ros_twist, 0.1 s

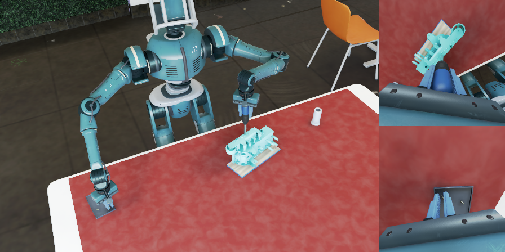R 463 -527 26, 0 0 -100, 35 -94 0, 10. L 416 187 274, -1 1 -100, -70 -71 0, 34. Base. Camera 1615 -470 1454, -71 22 -67, 36 93 -7

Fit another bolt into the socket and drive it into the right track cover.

right_twist: {linear: {x: -0.001, y: 0.002, z: -0.019}, angular: {x: 0.00, y: 0.00, z: 0.00}}
right_gripper: {position: 0.010}
left_twist: {linear: {x: 0.000, y: 0.000, z: 0.046}, angular: {x: 0.00, y: 0.00, z: 0.00}}
left_gripper: {position: 0.025}
cmd_vel: {linear: {x: 0.000, y: 0.000}, angular: {z: 0.00}}
